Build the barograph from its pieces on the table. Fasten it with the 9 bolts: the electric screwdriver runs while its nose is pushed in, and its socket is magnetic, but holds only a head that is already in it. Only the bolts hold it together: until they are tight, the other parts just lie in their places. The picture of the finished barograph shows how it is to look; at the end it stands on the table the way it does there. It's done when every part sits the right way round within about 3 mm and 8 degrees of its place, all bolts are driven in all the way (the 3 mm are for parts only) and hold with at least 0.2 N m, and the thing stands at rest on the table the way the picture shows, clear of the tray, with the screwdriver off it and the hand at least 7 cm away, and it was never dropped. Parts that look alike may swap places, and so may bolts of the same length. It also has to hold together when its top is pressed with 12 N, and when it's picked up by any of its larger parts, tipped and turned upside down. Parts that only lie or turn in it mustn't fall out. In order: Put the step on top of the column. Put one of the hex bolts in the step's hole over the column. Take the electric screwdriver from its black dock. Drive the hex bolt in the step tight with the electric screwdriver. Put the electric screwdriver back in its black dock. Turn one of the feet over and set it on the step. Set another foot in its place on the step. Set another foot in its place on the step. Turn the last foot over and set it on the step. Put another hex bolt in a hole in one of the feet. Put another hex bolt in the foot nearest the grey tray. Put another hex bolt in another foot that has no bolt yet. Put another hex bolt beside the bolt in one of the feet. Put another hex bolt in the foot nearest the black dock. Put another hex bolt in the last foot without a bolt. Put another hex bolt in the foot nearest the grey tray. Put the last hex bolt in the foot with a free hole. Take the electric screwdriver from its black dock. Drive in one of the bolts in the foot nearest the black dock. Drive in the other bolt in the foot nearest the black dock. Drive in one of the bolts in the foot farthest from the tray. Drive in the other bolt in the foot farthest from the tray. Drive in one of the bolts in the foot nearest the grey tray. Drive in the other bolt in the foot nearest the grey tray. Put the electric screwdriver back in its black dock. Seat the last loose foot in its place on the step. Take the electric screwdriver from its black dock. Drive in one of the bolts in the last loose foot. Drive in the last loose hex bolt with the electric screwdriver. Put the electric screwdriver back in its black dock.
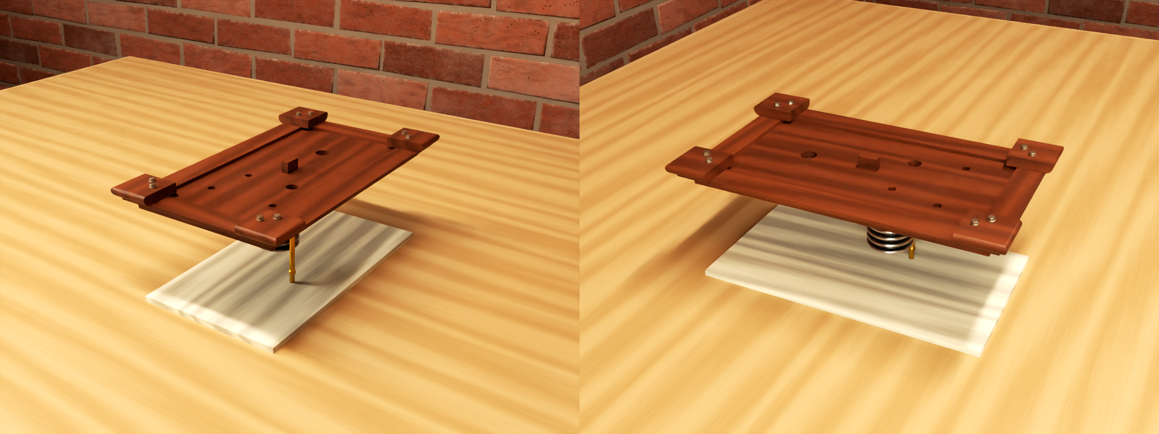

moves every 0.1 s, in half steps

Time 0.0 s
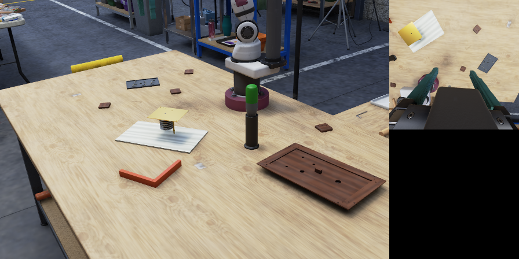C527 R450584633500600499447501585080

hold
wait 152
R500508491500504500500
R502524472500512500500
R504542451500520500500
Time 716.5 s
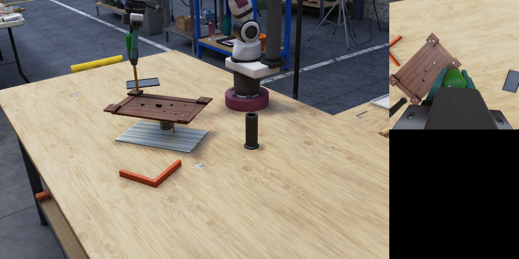C527 R438609597481598493469501595037

hold
R500506500
R500506500
hold
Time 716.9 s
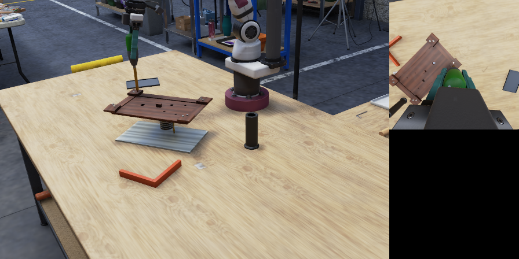C527 R438609597481598493469501595037

hold
hold
hold
R500506500
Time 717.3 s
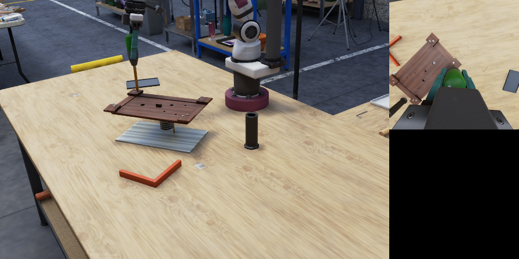C527 R438609597481598493469501595037

hold
R500506500
hold
R500508500
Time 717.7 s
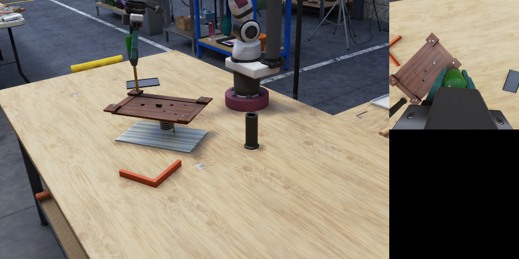C527 R438610597481598493469501595037

hold
hold
R502506499
hold
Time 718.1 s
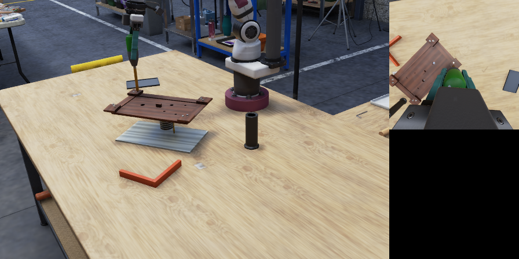C527 R438610597481598493469501595037

hold
hold
hold
R500506500
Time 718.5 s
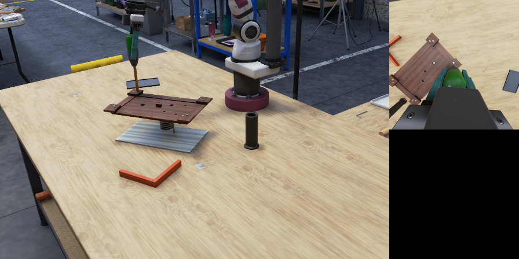C527 R438610597481598493469501595037

hold
R500508500
hold
hold
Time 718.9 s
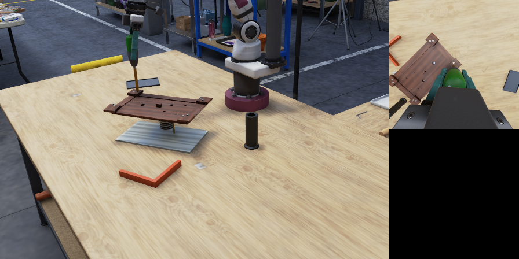C527 R438610597481598493469501595037

hold
R501508502
hold
hold
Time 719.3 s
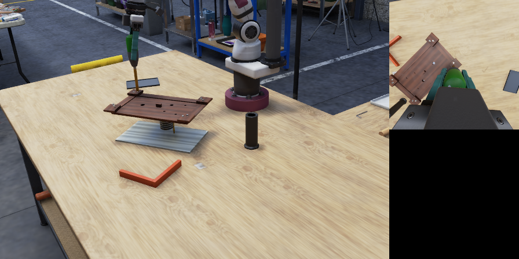C527 R438610597481598493469501595037

R500508500
hold
hold
hold
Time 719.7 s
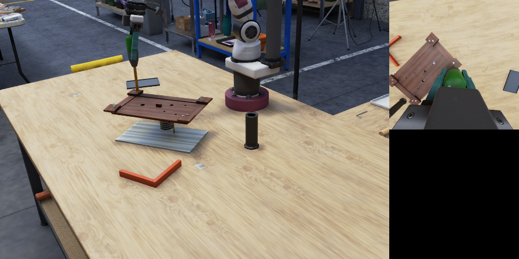C527 R438610597481598493469501595037

hold
R499506503
hold
R500506500
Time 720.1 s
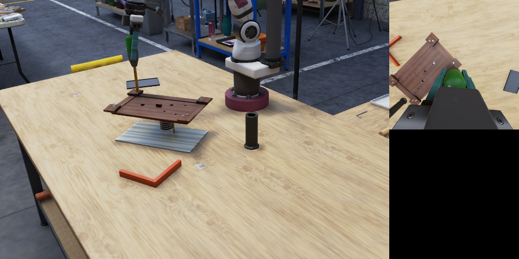C527 R438610597481598492469502595037

R500508500
hold
hold
hold
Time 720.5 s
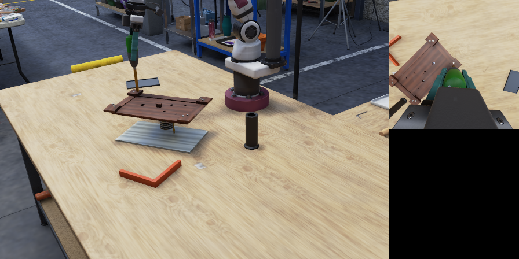C527 R438611597481598493469501595037

hold
R502506499
hold
hold
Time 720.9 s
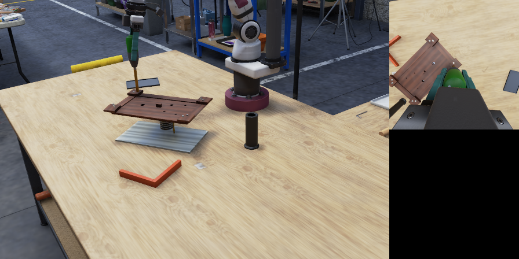C527 R438611597481598493469501595037

hold
hold
hold
hold
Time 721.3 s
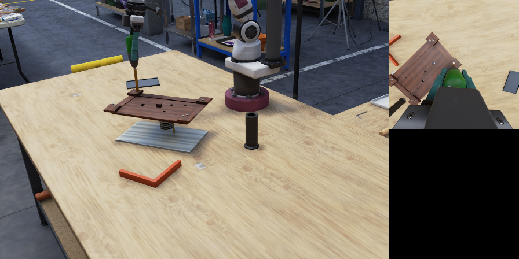C527 R438611597481598493468501595037

hold
hold
hold
hold
